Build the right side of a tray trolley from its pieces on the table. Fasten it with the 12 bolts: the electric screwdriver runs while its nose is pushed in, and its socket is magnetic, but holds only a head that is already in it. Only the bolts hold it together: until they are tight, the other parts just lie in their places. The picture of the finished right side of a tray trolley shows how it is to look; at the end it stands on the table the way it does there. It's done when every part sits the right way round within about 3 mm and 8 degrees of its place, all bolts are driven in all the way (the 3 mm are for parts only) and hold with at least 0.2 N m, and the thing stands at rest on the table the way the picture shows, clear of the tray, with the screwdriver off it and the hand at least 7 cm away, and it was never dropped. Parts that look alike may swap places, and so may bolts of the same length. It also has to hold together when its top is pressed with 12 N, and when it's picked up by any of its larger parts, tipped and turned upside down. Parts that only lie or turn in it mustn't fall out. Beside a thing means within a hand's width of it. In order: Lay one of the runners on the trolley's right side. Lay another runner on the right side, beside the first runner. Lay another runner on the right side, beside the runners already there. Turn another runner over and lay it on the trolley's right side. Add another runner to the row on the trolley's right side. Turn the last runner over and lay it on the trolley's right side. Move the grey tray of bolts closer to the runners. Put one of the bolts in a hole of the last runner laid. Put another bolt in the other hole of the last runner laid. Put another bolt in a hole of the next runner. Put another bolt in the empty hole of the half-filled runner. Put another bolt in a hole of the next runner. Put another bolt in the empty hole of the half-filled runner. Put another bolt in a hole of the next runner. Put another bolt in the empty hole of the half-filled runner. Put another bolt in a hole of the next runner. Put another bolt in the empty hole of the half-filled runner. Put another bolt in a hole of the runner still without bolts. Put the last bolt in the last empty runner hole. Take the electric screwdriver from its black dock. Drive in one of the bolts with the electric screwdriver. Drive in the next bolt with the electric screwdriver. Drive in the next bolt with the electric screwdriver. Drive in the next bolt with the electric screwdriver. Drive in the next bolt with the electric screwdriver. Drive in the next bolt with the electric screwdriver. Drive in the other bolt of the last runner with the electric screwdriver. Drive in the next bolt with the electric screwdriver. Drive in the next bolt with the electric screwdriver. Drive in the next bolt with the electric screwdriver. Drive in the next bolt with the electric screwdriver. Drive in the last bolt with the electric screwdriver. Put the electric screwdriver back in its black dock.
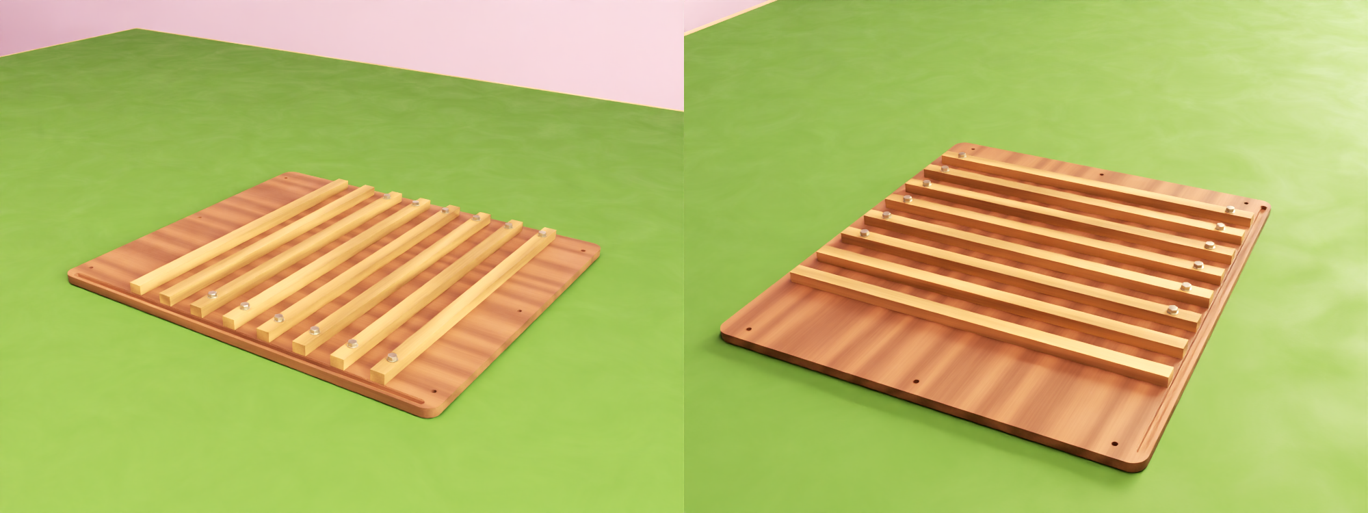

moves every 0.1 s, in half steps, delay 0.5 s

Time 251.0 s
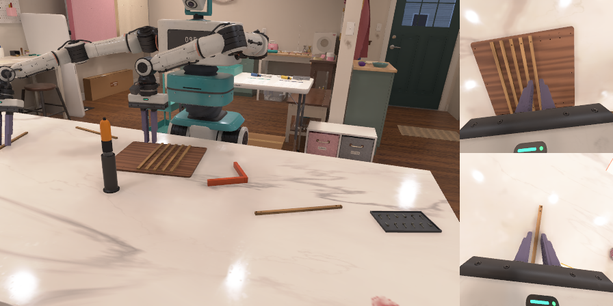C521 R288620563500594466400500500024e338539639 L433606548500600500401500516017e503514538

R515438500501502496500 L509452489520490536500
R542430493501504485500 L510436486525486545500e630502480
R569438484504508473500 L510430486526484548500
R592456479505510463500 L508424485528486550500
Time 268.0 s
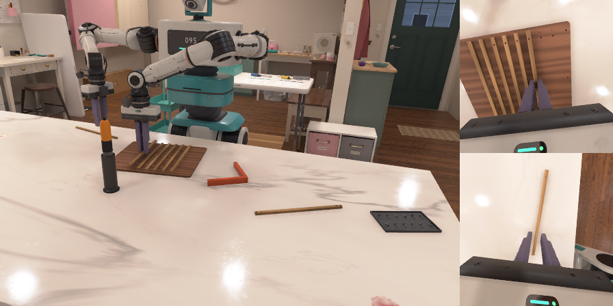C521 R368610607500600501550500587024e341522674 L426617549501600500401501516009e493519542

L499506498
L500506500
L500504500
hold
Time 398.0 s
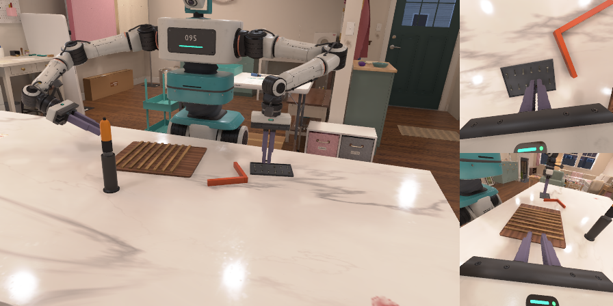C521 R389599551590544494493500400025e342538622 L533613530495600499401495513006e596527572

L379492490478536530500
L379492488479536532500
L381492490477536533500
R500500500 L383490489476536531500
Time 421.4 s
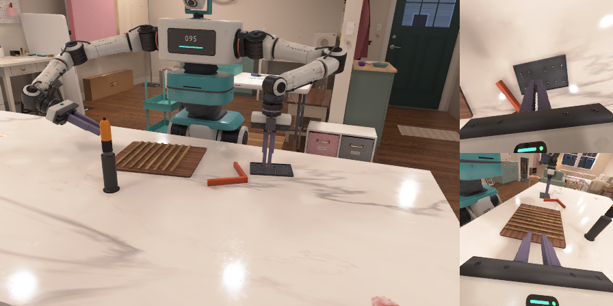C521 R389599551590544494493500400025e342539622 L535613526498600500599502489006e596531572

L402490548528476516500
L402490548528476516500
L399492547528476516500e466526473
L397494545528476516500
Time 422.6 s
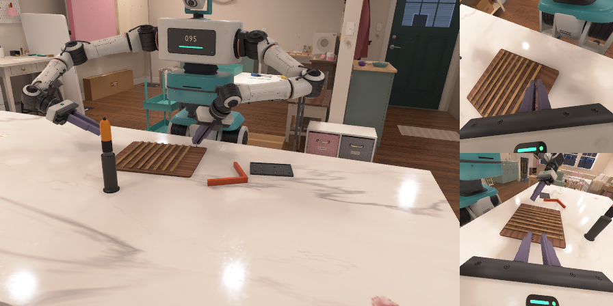C521 R389599551590544494493500400025e342539622 L467607559451572548583521552006e571551552

L400490536526474517500
L401490538526474515500
L401494538528474514500
L414506534525478513500
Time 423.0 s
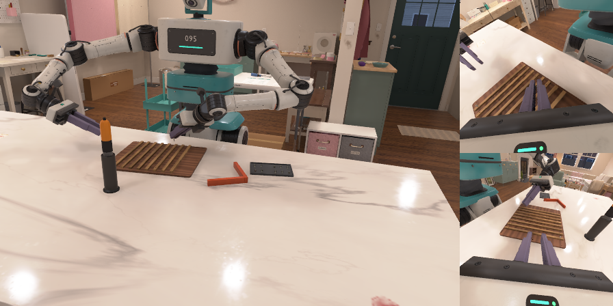C521 R389599551590544494493500400025e342539622 L447605567436557552571517569006e564558551

L446532521516486510500
L475546508506492506500
L492536502
L498522501
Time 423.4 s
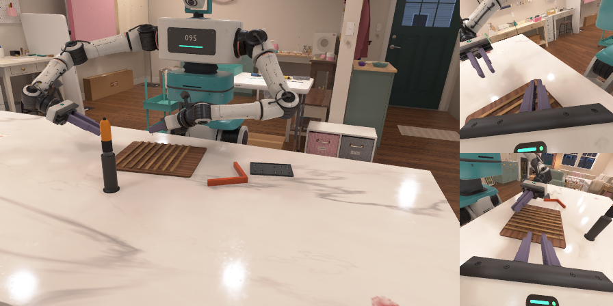C521 R389599551590544494493500400025e342538622 L422603577420536548553505585006e550571555

L500514500
L502510499
hold
hold
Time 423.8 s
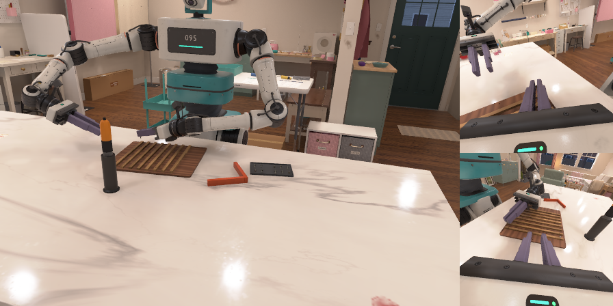C521 R389599551590544494493500400025e342538622 L415610580415528545547501588006e545580562

hold
hold
hold
hold
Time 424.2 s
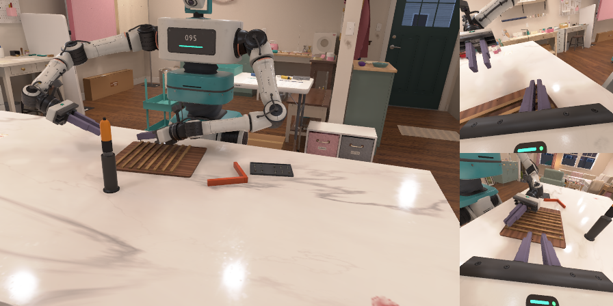C521 R389599551590544494493500400025e342538622 L415612579415528545547501588006e545580562

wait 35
L500502500
hold
L500502500
L499502498
L499502498
hold
hold
L502502499
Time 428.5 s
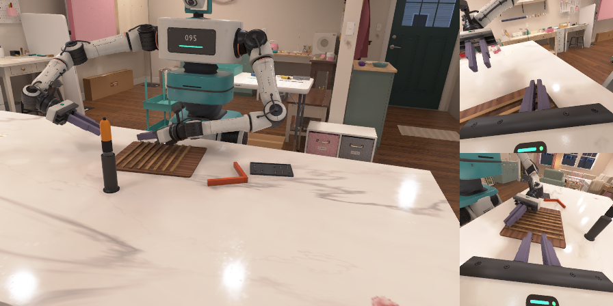C521 R389599551590544494493500400025e342538622 L415612579415528545547501588006e545580562

hold
hold
L499502498
L499504498
L500504500
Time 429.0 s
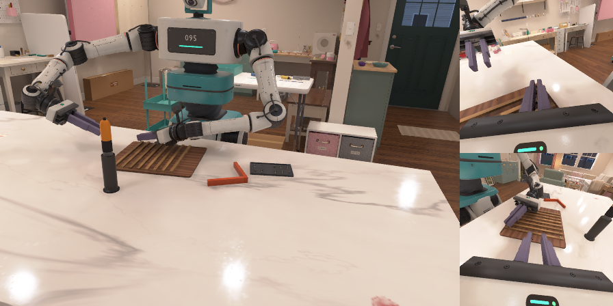C521 R389599551590544494493500400025e342538622 L415613579415528545547501588006e545581563

L500504500
hold
hold
hold
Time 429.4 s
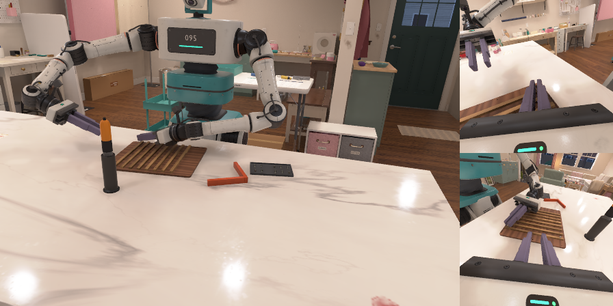C521 R389599551590544494493500400025e342538622 L415613579415528545547501588006e545581563

hold
hold
hold
hold
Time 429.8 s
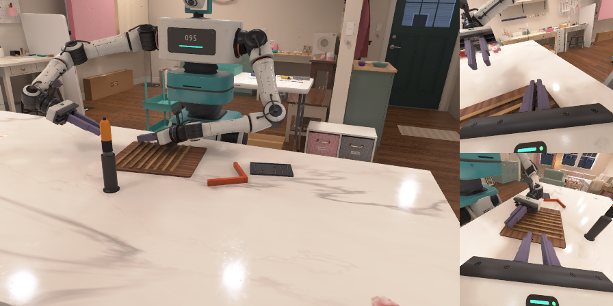C521 R389599551590544494493500400025e342538622 L415614579415528545547501588006e545581563

hold
hold
hold
hold
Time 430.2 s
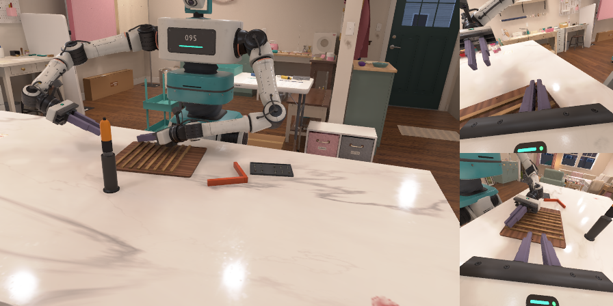C521 R389599551590544494493500400025e342538622 L415614579415528545547501588006e545581563

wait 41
L500500500500500500514
L500500500500500500507
hold
hold
hold
hold
L500494500
L504472499497502499500
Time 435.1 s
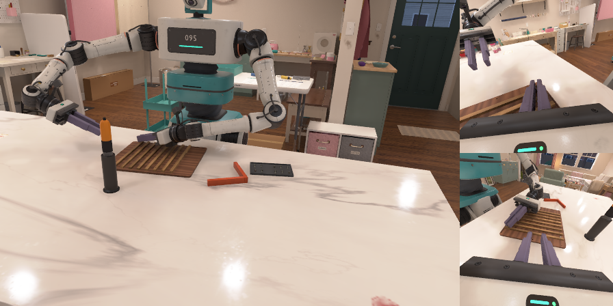C521 R389599551590544494493500400025e342538622 L415614579415528545547501588006e545581563

L517458493495504497500
L551468482485512492500
L584486475475520487500
L600500470472526484500e554436464
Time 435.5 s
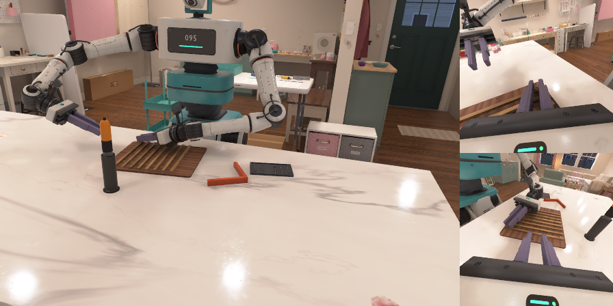C521 R389599551590544494493500400025e342538622 L415614579415528545547501588013e545581563

L602506470472528484500
L601506468470526484500
L602508465469526483500
L606508464469528483500
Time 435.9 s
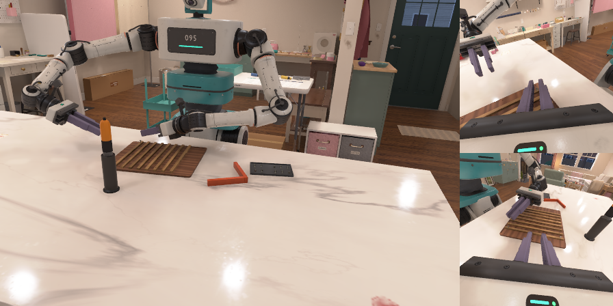C521 R389599551590544494493500400025e342538622 L425607576421538548554508584013e552572556

L608508463469528483500
L608510463469526483500
L606508464471526482500
L606506464471528482500
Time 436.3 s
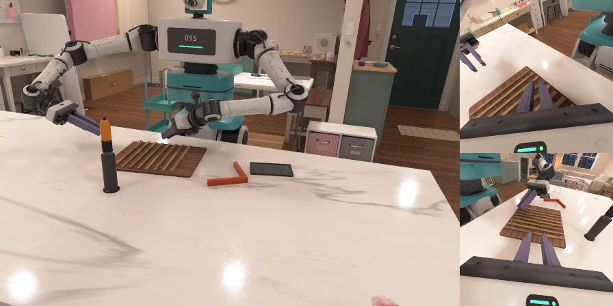C521 R389599551590544494493500400025e342538622 L448608568436559550570518569013e563559552

L606506462469528483500
L605508460469526483500
L602508459470526484500
L600506460472526484500
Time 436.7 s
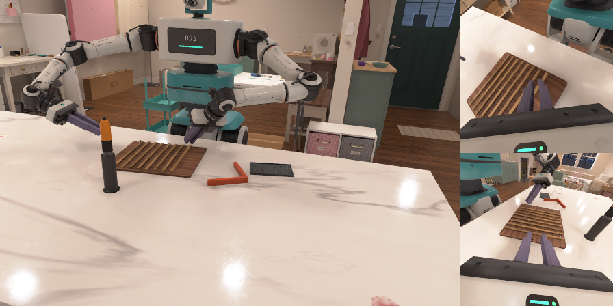C521 R389599551590544494493500400025e342538622 L468609561452575546583522551013e571551552

L600502460471526482500
L600500460469526483500
L602502459469526483500
L602502459469524483500
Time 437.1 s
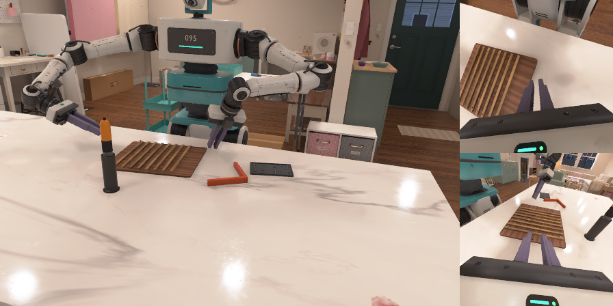C521 R389599551590544494493500400025e342538622 L494611552472590532595520526013e582541558

L595506463472524484500
L573522471479520486500
L550534478484512490500
L525532488
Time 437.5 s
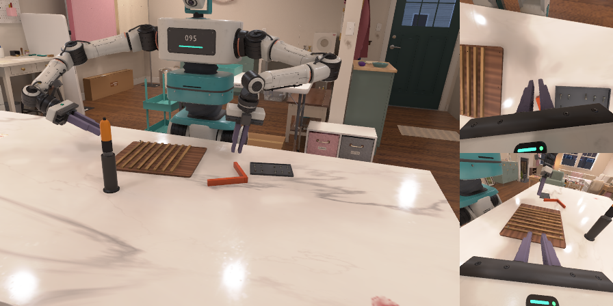C521 R389599551590544494493500400025e342538622 L516611543489598514599511503013e591534566

L508522498
L499514503
L498510501
L500510500
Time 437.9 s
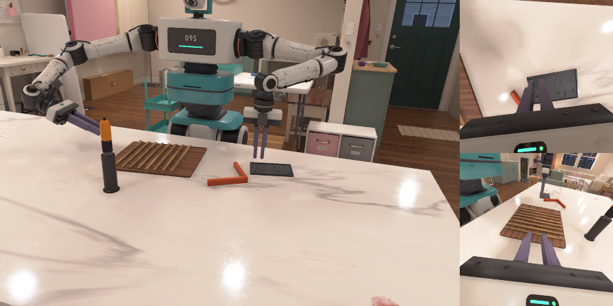C521 R389599551590544494493500400025e342538622 L533616536499600498599501488013e597530574

L500510500
hold
hold
hold
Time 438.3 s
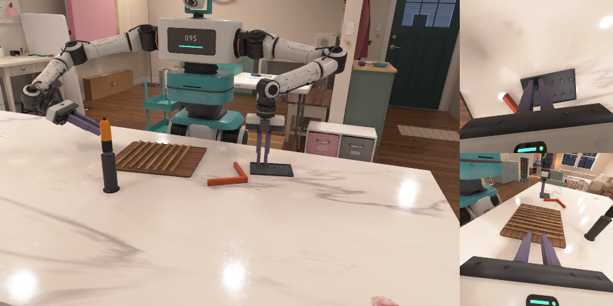C521 R389599551590544494493500400025e342538622 L534619536500600497599500487013e597530574

hold
hold
hold
hold
hold
L500502500
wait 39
L500502500500500500487
hold
hold
hold
L500502500
hold
